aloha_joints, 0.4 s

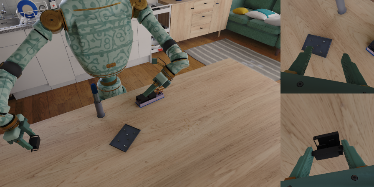R joints 33 56 -20 74 106 -114 -40, 447 -493 873, -3 18 -98, -97 23 7, 57. L joints 51 21 -36 79 120 -112 -71, 503 68 961, -18 -69 -70, -62 64 -46, 60. Torso joints 356. Base. Camera 1122 -249 1517, -71 32 -63, 44 90 -5
[0.898, 0.360, -0.634, 1.382, 2.096, -1.953, -1.242, 0.54, 0.574, 0.978, -0.354, 1.299, 1.855, -1.996, -0.706, 0.52, 0.356, 0.000, 0.000, 0.000]

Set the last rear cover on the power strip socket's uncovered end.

[0.769, 0.356, -0.586, 1.601, 1.852, -1.790, -1.269, 0.54, 0.658, 0.891, -0.447, 1.385, 2.040, -2.094, -0.644, 0.43, 0.356, 0.000, 0.000, 0.000]
